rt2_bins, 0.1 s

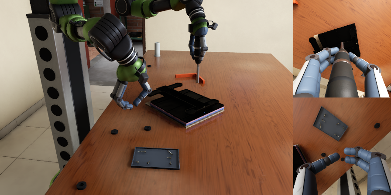R 372 -392 172, -2 -5 -100, -65 -76 5, 9, tips 0 -14 130, 12 13 131, -12 13 131. L 532 -8 234, 6 -2 -100, 52 -85 4, 20, tips 0 21 145, 12 -17 146, -12 -17 146. Base. Camera 600 -1011 511, -25 87 -42, 96 27 -2

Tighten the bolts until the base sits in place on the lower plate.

0 128 128 128 128 128 128 236 128 128 128 128 128 128 128 128 128 134 115 125 130 130 124 243 128 128 128 128 128 128 128 128 128 128 128 128
